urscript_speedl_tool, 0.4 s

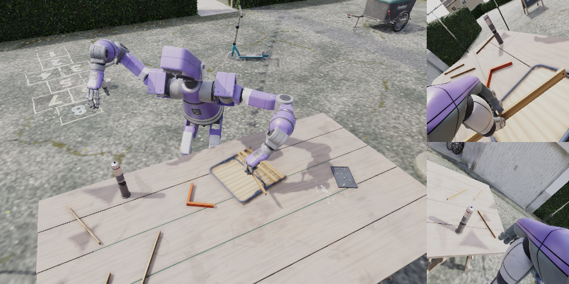R -553 682 1139, 0 100 0, -19 0 -98, 96, tips 15 -12 123, 21 106 124, 4 106 125, -13 107 122. L 176 949 906, 0 100 1, 94 0 34, 0, tips 16 -42 123, 24 -57 125, 6 -57 125, -10 -43 56. Base. Camera 1063, -1 64 76, 100 1 0

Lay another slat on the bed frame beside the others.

speedl(in_tool([0.000, 0.000, 0.000, 0.00, 0.00, 0.00]), a=5) # right
rq_move(0) # right
set_thumb([0.000, 0.000, 0.000]) # right
set_index([0.000, 0.000, 0.000]) # right
set_middle([0.000, 0.000, 0.000]) # right
set_ring([0.000, 0.000, 0.000]) # right
speedl(in_tool([0.000, 0.000, 0.000, 0.00, 0.00, 0.00]), a=5) # left
rq_move(255) # left
set_thumb([0.000, 0.000, 0.000]) # left
set_index([0.000, 0.000, 0.000]) # left
set_middle([0.000, 0.000, 0.000]) # left
set_ring([0.000, 0.000, 0.000]) # left
set_base([0.000, -0.151, 0.407])
